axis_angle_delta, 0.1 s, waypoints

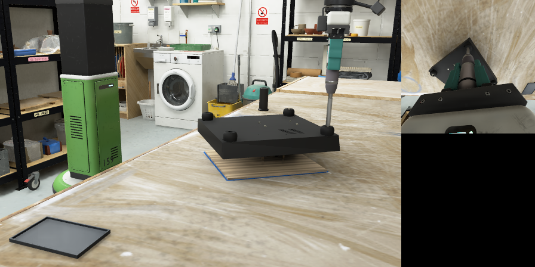R 917 -248 279, -1 -1 -100, 26 -97 1, 31. Base. Camera 1099 -1311 375, -44 86 -26, 89 46 0

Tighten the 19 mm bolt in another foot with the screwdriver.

position: 0.0 0.0 -0.5; rotation: 0.83 0.25 -0.50 0.4; gripper: 0.0
base: 0.0 0.0 0.0
